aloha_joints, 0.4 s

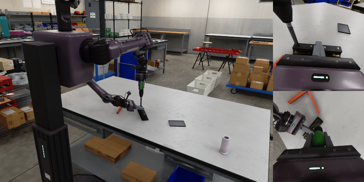R joints 99 18 -121 66 -67 19 -130, 594 -152 204, 1 0 -100, 100 0 1, 34. L joints 48 -1 -116 51 27 -14 -105, 541 -197 55, 65 -67 -35, -72 -69 0, 0. Torso joints 810. Base. Camera -656 -905 719, 79 50 -35, 54 -84 2
[0.845, -0.024, -2.022, 0.896, 0.471, -0.248, -1.834, 0.00, 1.722, 0.309, -2.114, 1.146, -1.163, 0.326, -2.273, 0.30, 0.810, 0.000, 0.000, 0.000]

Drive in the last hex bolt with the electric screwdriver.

[0.842, -0.027, -2.021, 0.884, 0.445, -0.248, -1.827, 0.00, 1.711, 0.305, -2.119, 1.132, -1.155, 0.330, -2.279, 0.16, 0.809, 0.000, 0.000, 0.000]
